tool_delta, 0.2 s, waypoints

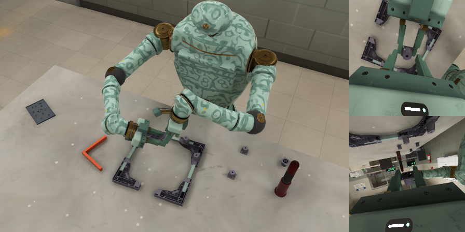R -46 982 751, 93 34 -10, 11 0 99, 32. L -31 948 749, -34 94 5, 12 -1 99, 48. Base. Camera 1134, 0 74 67, 100 0 0

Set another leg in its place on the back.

R498500500500500500490 L501501509501500500500
